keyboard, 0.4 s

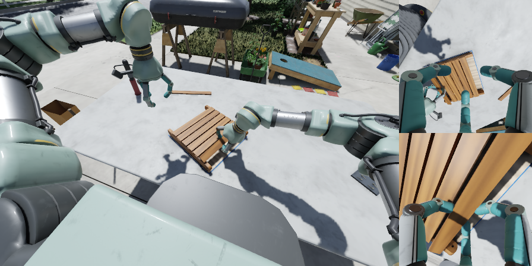R 121 531 376, -22 95 22, 66 31 -68, 38, tips 0 -30 133, 21 14 132, -21 14 132. L -166 312 426, 0 100 0, -82 0 57, 60, tips 0 38 139, 33 -19 140, -32 -19 139. Base. Head 20 50. Camera 1343, 0 77 63, 100 0 0

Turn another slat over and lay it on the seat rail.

R> a1 f4 s1 j1 x15
